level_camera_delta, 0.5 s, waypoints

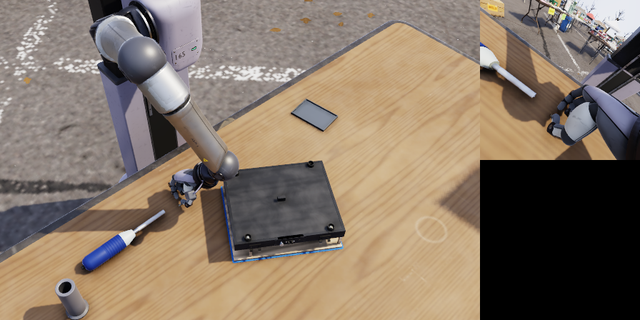R -137 1014 716, -20 95 -24, -68 4 73, 4, tips 15 27 90, 15 52 92, 5 36 62, -9 34 55. Base. Camera 1788, 1 77 64, 100 -1 0

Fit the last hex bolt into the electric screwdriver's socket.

R500485500t500500500i501499500m500500499r500500500 B500500500
